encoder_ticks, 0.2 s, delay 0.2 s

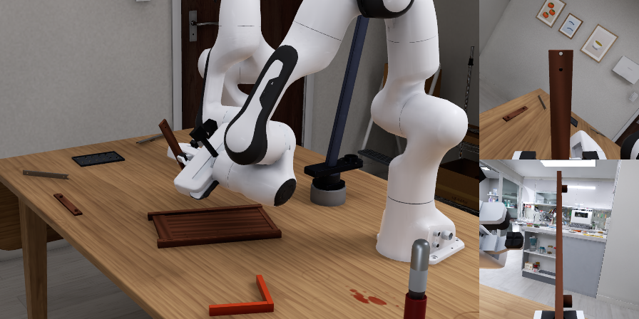R joints 55 20 0 150 -144 93 -13, 457 -15 187, 94 30 18, 28 -95 12, 5. L joints 2 11 14 148 122 83 51, 491 60 243, 28 -95 13, -81 -17 56, 34. Camera 1359 1529 774, -54 -78 -31, -83 56 2
2669,2278,2050,3760,413,3103,1903,5,2073,2178,2206,3726,3433,2997,2628,34

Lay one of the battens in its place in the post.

2670,2280,2049,3760,414,3108,1902,0,2078,2183,2211,3720,3443,2994,2627,34
